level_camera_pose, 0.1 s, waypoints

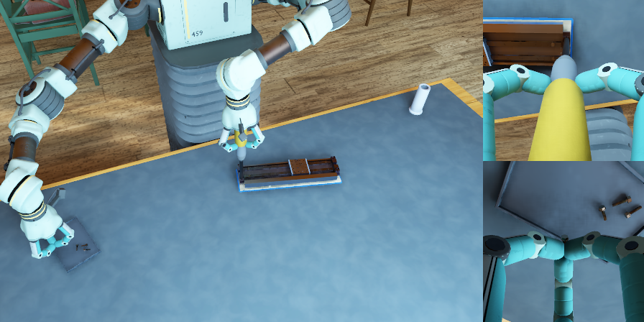R -491 954 581, 0 100 0, 67 0 -74, 0, tips 0 -7 132, 6 5 132, -8 5 131. L -2 821 822, 5 100 -1, -80 3 -59, 24, tips 0 21 132, 16 -12 132, -17 -10 131. Base. Camera 986, 0 73 68, 100 0 0
R377739395500600500567500426000t500500500i500500500m500500500 L499705455505600499420503441024t500500500i500500500m500500500 B500500500

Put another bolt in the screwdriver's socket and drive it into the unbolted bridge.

Rt500504498i498494497m501500499 L500706455506600498420503441010t501487491i484518484m517503489
